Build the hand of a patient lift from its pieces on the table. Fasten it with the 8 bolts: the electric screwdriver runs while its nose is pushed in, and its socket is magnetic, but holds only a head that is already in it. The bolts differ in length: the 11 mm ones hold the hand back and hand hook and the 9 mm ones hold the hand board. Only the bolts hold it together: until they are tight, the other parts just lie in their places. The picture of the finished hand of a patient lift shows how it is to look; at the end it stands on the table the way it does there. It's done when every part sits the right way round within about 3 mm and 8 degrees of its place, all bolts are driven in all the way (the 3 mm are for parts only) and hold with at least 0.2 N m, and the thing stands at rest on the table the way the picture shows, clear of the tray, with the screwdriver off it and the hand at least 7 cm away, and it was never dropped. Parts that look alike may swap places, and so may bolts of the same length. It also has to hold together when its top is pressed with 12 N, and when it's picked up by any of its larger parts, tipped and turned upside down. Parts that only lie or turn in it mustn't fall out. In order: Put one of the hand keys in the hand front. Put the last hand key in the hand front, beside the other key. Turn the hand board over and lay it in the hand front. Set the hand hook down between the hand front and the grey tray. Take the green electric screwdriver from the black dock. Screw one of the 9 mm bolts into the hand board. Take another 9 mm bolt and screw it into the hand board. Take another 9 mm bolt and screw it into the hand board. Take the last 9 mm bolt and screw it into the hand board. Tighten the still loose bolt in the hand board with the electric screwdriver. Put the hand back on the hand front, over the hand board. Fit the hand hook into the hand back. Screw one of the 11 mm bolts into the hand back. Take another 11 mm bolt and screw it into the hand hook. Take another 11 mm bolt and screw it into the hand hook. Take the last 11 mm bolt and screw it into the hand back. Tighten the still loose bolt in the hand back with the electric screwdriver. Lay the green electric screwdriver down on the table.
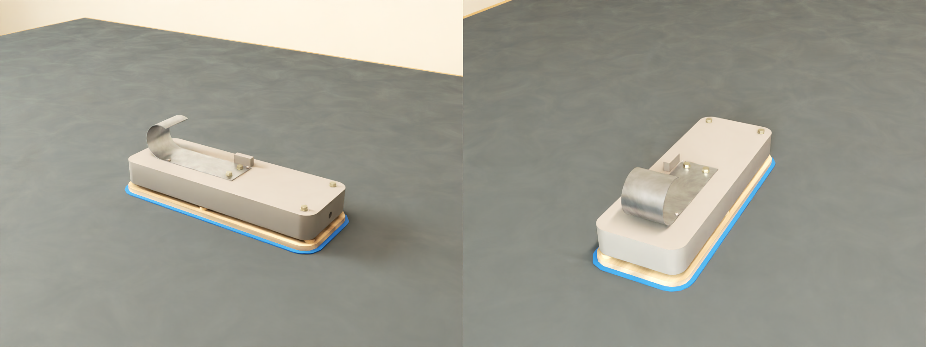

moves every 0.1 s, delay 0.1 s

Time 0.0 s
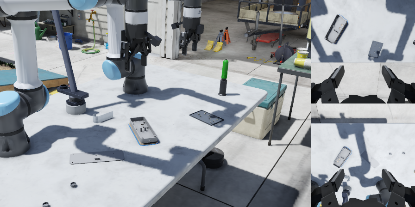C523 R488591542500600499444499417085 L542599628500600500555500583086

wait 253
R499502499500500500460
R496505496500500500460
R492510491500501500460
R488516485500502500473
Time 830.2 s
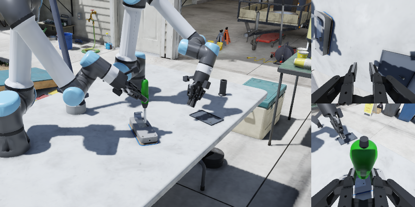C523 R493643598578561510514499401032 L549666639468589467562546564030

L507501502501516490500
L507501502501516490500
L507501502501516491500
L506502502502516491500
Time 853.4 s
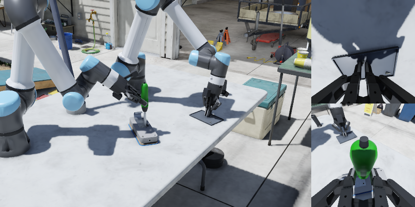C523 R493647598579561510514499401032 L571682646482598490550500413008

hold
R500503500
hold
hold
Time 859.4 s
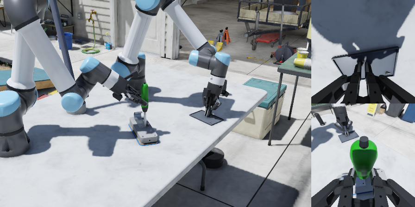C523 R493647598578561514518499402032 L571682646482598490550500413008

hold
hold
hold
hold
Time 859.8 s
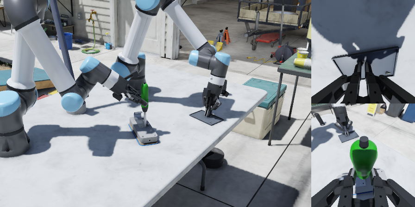C523 R493647598578561514518499402032 L571682646482598490550500413008

hold
hold
hold
hold
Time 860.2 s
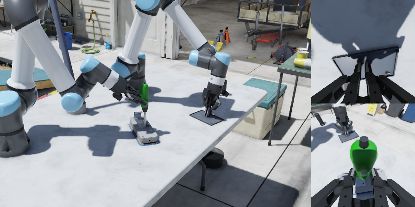C523 R493647598578561514518499402032 L571682646482598490550500413008

hold
hold
hold
hold
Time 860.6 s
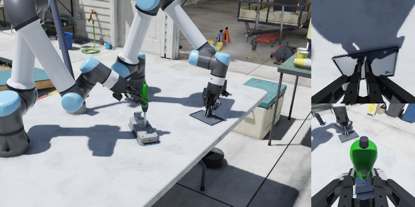C523 R493647598578561514518499402032 L571682646482598490550500413008

hold
hold
hold
hold
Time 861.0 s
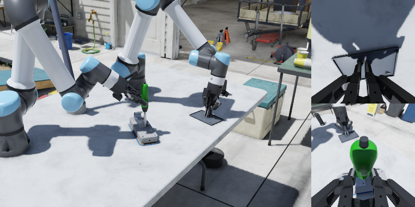C523 R493647598578561514518499402032 L571682646482598490550500413008

hold
R500499500
L500502500
R499498500
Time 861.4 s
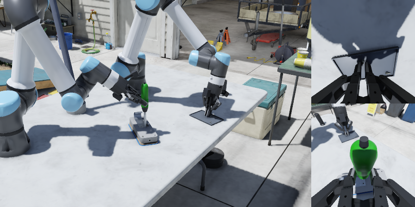C523 R493647598578561514518499402032 L571682646482598490550500413008

R499497500
R500496500
R500495500
R500494500
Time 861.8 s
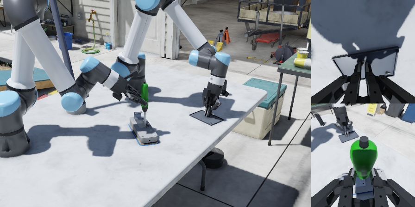C523 R493647598578561514518499402032 L571682646482598490550500413008

R500495500
R500496500
R499497500
hold
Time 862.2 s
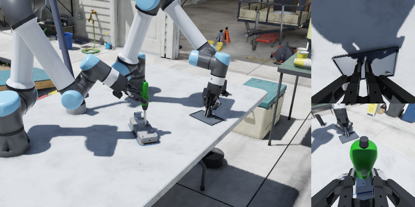C523 R493645598578561514518499402032 L571682646482598490550500413008

R500499500
hold
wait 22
L500502500500500500495
hold
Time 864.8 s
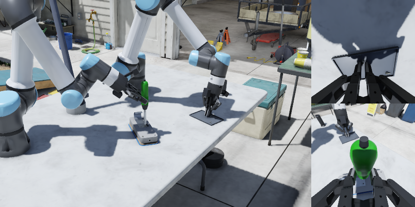C523 R493644598578561514518499402032 L571682646482598490550500413008

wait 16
L499501500
L499497500
L499492500500499501500
L499487499500496501500
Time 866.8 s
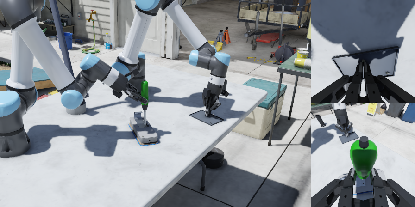C523 R493644598578561514518499402032 L571681646482598490550500413002

L498485499500493502500
L496484498500489504500
L495487498500486505500
L494490498500484505500
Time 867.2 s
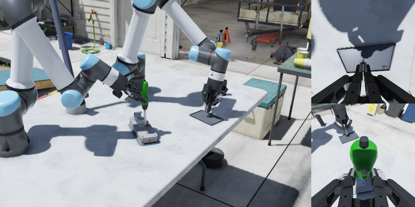C523 R493644598578561514518499402032 L570675645480597488559502419002

L494493497500483506500
L494495497500483507500
L494494497500483507500
L493494498500483506500
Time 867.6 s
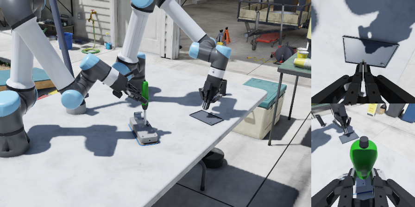C523 R493644598578561514518499402032 L567672644475595482577508437002

L493494497500483507500
L493494497500483507500
L493494497501483508500
L494494497501483508500
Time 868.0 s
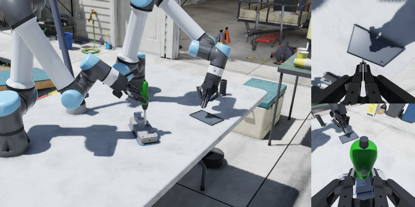C523 R493644598578561514518499402032 L564669643472593476590517459002

L494494497501483508500
L493494497501483508500
L493494498502484508500
L493494497502484508500
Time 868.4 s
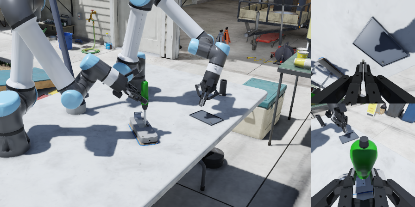C523 R493644598578561514518499402032 L561666642468590470595528484002

L494494496501484509500
L494495496501484509500
L493497497502484509500
L492498497502484509500
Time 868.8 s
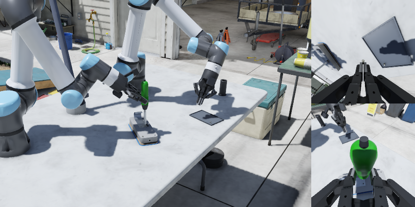C523 R493644598578561514518499402032 L559664640465586463591541508002

L492499497502484510500
L492499497502485510500
L492500496502485510500
L492500496502485511500
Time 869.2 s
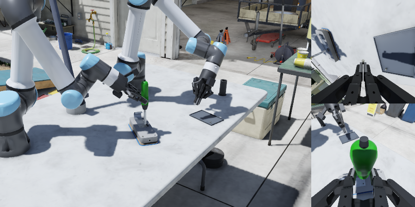C523 R493644598578561514518499402032 L555663639462582457578554533002

L492500496502485511500
L492499496503485511500
L492499497503485511500
L492499497502486511500
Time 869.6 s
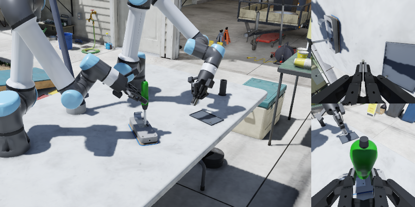C523 R493644598578561514518499402032 L552663637460578452561562549002

L491500496503486511500
L492500496503486511500
L492500497503486512500
L492499497503486512500
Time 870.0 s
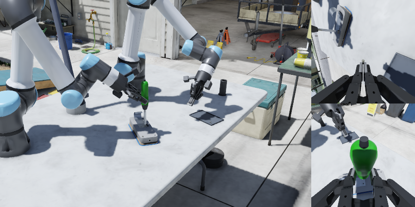C523 R493644598578561514518499402032 L548663635458573446537568563002

L492500496503487512500
L492500496503487512500
L492499497503487513500
L492499497503487513500
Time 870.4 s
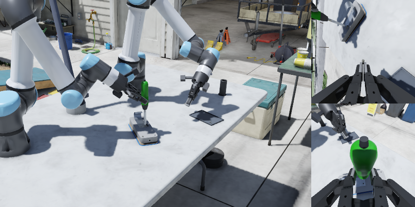C523 R493644598578561514518499402032 L544663634457568441510569572002

L492500496503487513500
L492501496503487513500
L492502497503487513500
L492502497503488513500
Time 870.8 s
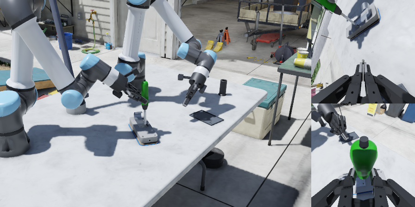C523 R493644598578561514518499402032 L541663632457562435482564574002

L492502497503488514500
L492503497503488514500
L493503497503489514500
L492502497503489514500
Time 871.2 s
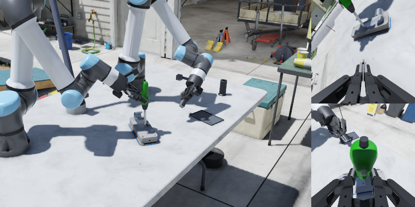C523 R493644598578561514518499402032 L537664631457557430456554571002

L492502497503489514500
L493503497503489515500
L493503496503489515500
L492502496503489515500
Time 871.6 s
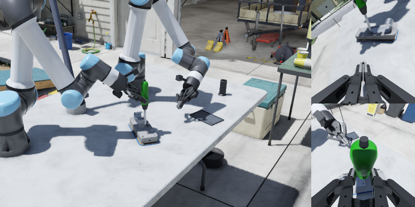C523 R493644598578561514518499402032 L534665629457551425434539564002

L492502496503490515500
L493503497503490515500
L492503497503490515500
L494502497502491513500
